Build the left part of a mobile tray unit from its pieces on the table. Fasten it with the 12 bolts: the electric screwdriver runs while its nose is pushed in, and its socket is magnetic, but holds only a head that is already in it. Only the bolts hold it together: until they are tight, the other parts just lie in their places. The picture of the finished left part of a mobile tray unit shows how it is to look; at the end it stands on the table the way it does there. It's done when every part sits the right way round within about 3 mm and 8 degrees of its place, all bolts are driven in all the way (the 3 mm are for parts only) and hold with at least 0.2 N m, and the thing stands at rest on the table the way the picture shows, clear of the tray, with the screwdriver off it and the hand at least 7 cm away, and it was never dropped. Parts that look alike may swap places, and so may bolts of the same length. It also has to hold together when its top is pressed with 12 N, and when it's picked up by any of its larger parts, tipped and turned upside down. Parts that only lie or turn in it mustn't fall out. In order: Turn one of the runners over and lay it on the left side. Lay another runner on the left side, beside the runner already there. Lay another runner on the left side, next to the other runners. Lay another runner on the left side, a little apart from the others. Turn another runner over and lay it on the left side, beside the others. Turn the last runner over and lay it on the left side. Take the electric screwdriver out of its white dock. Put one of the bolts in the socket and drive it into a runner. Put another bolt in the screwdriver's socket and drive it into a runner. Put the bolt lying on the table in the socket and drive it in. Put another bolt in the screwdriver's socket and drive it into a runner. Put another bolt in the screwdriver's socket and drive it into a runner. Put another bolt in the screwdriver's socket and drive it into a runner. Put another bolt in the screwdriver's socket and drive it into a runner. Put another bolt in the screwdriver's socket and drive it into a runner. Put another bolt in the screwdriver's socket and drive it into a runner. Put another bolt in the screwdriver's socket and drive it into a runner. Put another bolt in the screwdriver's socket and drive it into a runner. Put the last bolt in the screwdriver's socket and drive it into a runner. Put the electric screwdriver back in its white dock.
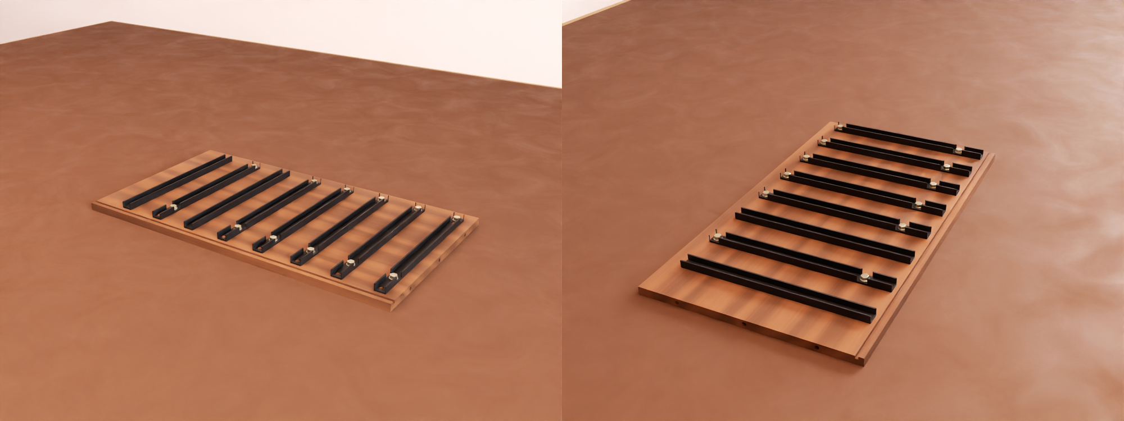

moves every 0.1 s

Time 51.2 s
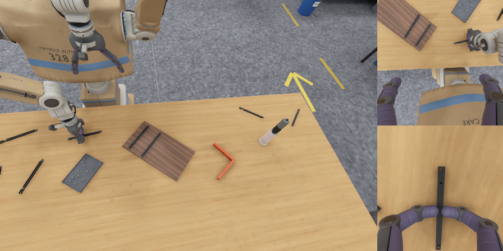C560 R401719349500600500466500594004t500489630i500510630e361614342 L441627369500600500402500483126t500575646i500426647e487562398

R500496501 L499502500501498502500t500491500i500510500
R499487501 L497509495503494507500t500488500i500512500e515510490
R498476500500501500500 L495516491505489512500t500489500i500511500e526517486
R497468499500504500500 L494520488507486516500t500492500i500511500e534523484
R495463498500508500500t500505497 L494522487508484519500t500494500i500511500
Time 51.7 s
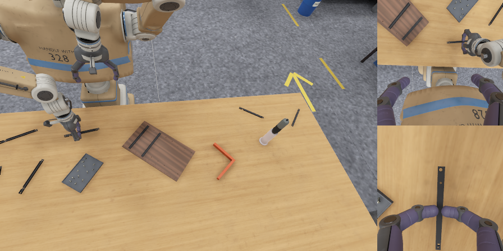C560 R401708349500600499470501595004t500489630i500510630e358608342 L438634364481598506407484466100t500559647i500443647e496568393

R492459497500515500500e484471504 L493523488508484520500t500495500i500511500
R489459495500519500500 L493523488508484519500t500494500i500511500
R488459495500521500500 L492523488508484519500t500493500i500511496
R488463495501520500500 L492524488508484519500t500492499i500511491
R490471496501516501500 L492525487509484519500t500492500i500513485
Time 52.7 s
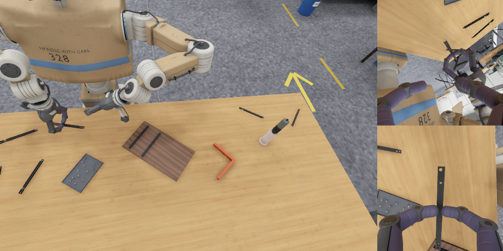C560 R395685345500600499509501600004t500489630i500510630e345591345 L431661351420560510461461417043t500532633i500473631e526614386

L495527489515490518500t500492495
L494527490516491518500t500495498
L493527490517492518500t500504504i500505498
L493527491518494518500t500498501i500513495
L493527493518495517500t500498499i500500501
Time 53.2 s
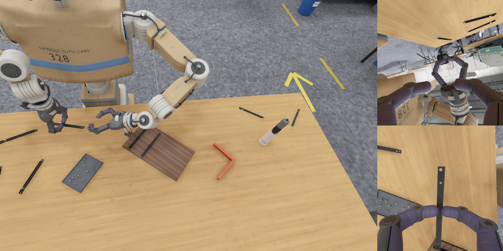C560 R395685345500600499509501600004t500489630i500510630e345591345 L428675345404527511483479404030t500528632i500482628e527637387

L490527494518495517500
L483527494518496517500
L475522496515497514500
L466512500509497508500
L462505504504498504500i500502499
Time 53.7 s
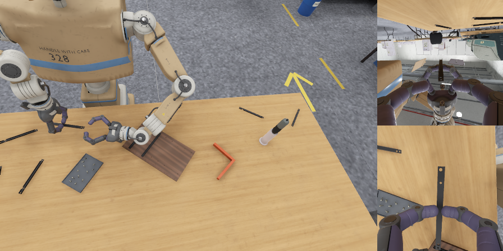C560 R395685345500600499509501600004t500489630i500510630e345591345 L416685342400500509491500400034t500526630i500476631e516657385

L466500504t500496498i500507497
L471500503t500492496i500513494
L475499503t500489495i500516492
L478498503t500492498i500511496
L480498503t500504504i500491506
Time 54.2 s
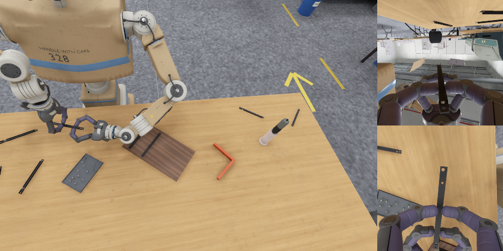C560 R395685345500600499509501600004t500489631i500510631e345591345 L403686343400500509491500400008t500515626i500490624e507662382

L484499502i500485508
L491500502t500506503i500484507
Rt500504498i500494497 Li500494502
Ri500495497 Li500500499
Rt500503499i500496499 Li500503498
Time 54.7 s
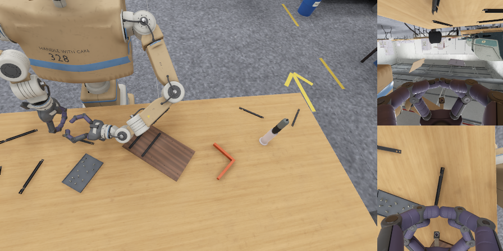C560 R395685345500600500509500600000t500492629i500506629e345591345 L399686343400500509491500400029t500522630i500476631e505663381

Ri500496498
Rt500504498i500494497
hold
hold
Rt500504498
hold
hold
Ri500494497
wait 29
L503498500
L514498499
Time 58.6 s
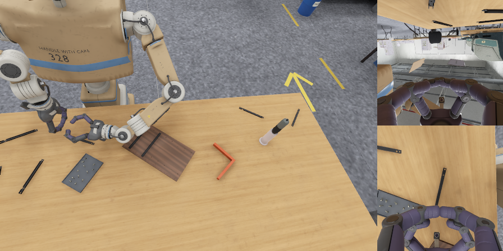C560 R395685345500600500509500600000t500493629i500505629e345591345 L401686343400500509491500400028t500522630i500478630e505662381

L498499502
L490499503
hold
hold
hold
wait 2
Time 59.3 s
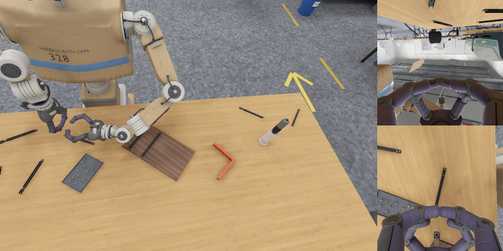C560 R395685345500600500509500600000t500493629i500505629e345591345 L399686343400500509491500400028t500522630i500478630e505663381

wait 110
R500501501 L501498501
R501511501500503500500t500500499i500498498 L511498502
R502523501500506500500t500494501i500506501 L522498503
R503537500500508500500t500490502i500511501 L533498505
R502545500500509500500t500491502i500511502 L538498507
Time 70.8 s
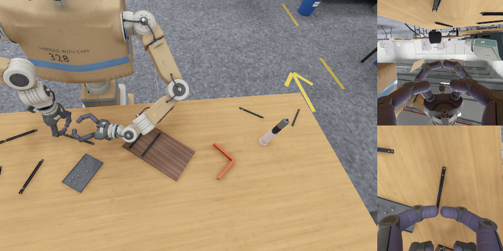C560 R396695345500600500516500599006t500487630i500510630e348598342 L408686345400500509491500400028t500522630i500478630e511661384

R500542501499509500500t500495500i500507501 L534498506
R499534502499507500500 L524499504
R499527502 L512499503
R499523501500502499500
R499519501
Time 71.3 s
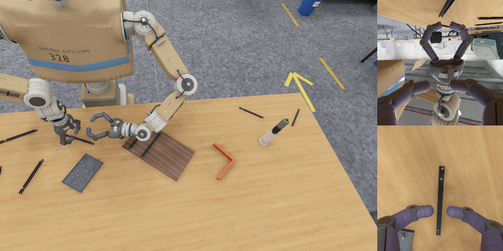C560 R396713345499600500526500597018t500482630i500517631e352612339 L419686347400500509491500400028t500522630i500478630e518659389

R500517501e505511500
R500509501 Le499499498
R499502501499500500500
hold
hold
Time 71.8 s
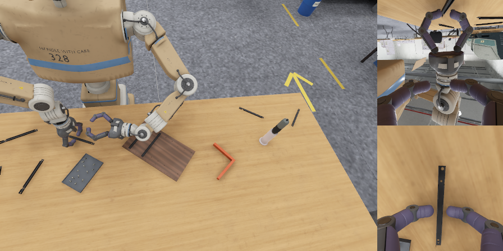C560 R396718345500600499527501596018t500482630i500517631e354614339 L419686347400500509491500400028t500522630i500478630e518658388

hold
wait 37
R499500501
R498501502
R498502503
hold
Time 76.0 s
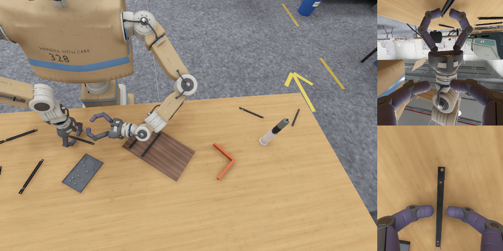C560 R396718345500600499527501596018t500482630i500517631e354615339 L419686347400500509491500400028t500522630i500478630e518658388

hold
Rt500506500i500495500
hold
Rt500505500i500495500
Rt500503500i500495500
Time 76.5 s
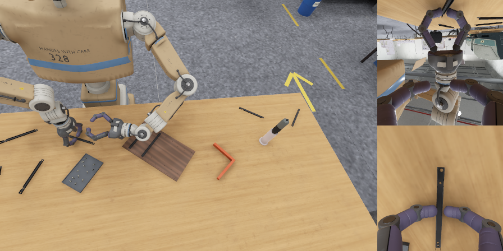C560 R396719345500600499527501596008t500488630i500513631e354615339 L419686347400500509491500400028t500522630i500478630e518658388

Rt500503500i500495500
Rt500503500i500495500
Rt500500499i500496498
Rt500501497i500495496
Rt500503498i500493496
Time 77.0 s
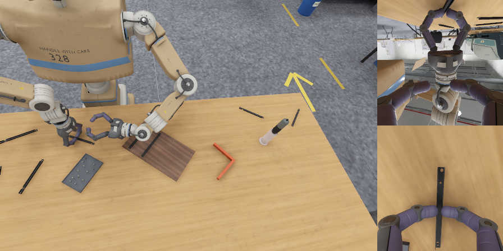C560 R396719345500600499527501596004t500488630i500509630e354615339 L419686347400500509491500400028t500522630i500478630e518658388

Rt500505498
hold
Rt500505497i500492496
Rt500506497
Ri500491495
Rt500507496i500490494
Ri500489494
Rt500508495i500488493
hold
hold
Ri500487493
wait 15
R499496501
R499486501
R498474500
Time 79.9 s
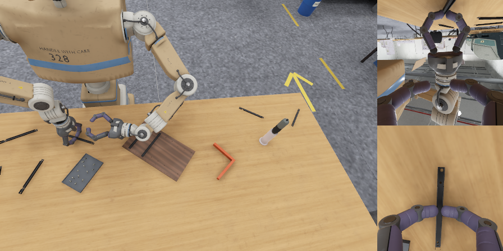C560 R396716345500600499527501596004t500489630i500509631e353614339 L419686347400500509491500400028t500522630i500478630e518658388

R497464500
R497462501
R499468500
R500477500
R500488500
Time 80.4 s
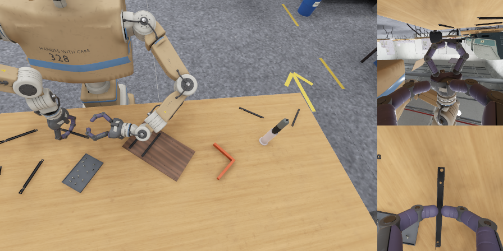C560 R395700345500600499527501596004t500489630i500509631e349602341 L419686347400500509491500400028t500522630i500478630e518658388

hold
hold
hold
Ri500487492
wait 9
B500502501
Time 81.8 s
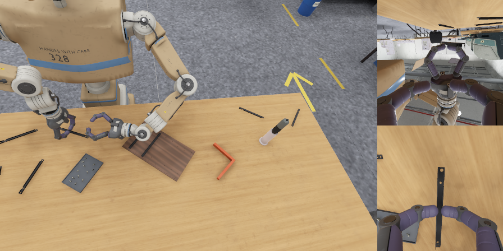C560 R395700345500600499527501596004t500489630i500509631e349602341 L419686347400500509491500400028t500522630i500478630e518658388

B501512506
B502526513
B502540521
B502550527
B503557530
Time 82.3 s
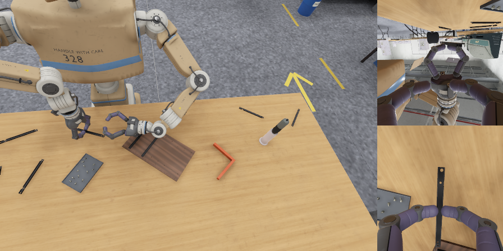C560 R415700347500600500521500598004t500489630i500509631e370602340 L439686350400500503497500400028t500522630i500478630e536658397

B503559531
B503556529
B503549525
B502536519
B501523512
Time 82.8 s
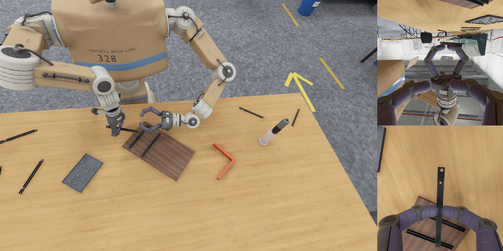C560 R450700352499600499512501599004t500489630i500509631e404602341 L473686358400500494506500400028t500522630i500478630e564658413

B501512506
B503514508
B506526515
Rt500508495 B509540523
B512551529
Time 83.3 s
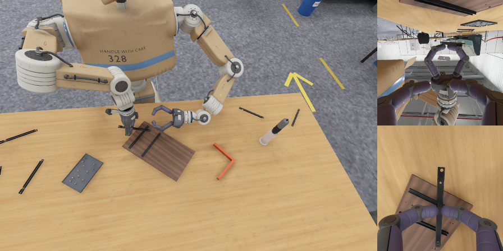C560 R465700354500600500507500600004t500489630i500509631e421602342 L487686361401500489511500401028t500522630i500478630e577658421

B513557533
B513557533
B512553530
B510545525
B507532518
